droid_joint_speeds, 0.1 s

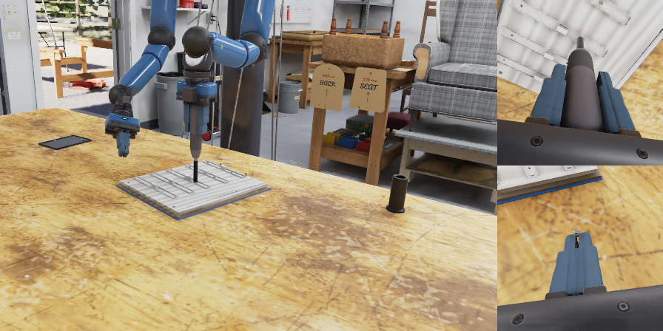R joints -15 1 65 58 -33 83, 498 0 812, 51 61 -61, 85 -44 27, 2. L joints 8 9 93 0 -102 0, 488 272 932, 0 0 -100, -14 99 0, 31. Torso joints 810. Base. Camera 1426 1058 1244, -79 -52 -32, -56 83 5

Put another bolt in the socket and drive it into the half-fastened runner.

[-0.12, 0.09, -0.18, 0.36, 0.10, -0.07, 1.00, 0.00, 0.00, 0.01, 0.00, 0.00, 0.00, 1.00, 0.000, 0.000, 0.000, 0.00]
